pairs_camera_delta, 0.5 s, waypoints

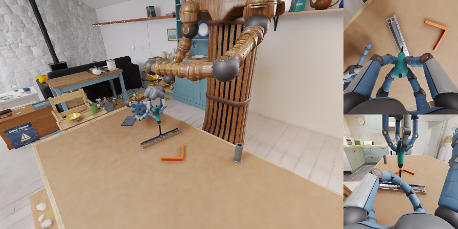R -179 -6 1219, 63 33 -70, -49 87 -3, 3, tips 0 -11 163, 145 0 157, 0 11 163, -146 0 157. L -92 -25 1082, 8 84 54, 83 24 -51, 29, tips 0 24 178, 23 -1 178, -1 -24 178, -26 0 177. Base. Camera 737, -7 -87 -49

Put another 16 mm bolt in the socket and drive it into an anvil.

R: position x=+0 y=+0 z=+0 grip=-1 thumb thumb_x=+0 thumb_y=+1 thumb_z=+0 index index_x=+0 index_y=+0 index_z=+0 middle middle_x=+0 middle_y=+0 middle_z=+0 ring ring_x=+0 ring_y=+0 ring_z=+0 | L: position x=+0 y=+3 z=+1 rotation rx=-0.4 ry=-0.2 rz=+0.5 grip=-15 thumb thumb_x=+2 thumb_y=-31 thumb_z=-20 index index_x=-40 index_y=+0 index_z=-29 middle middle_x=+1 middle_y=+46 middle_z=-36 ring ring_x=+40 ring_y=-2 ring_z=-27 | base forward=+0 left=+0 turn_left=+0.0
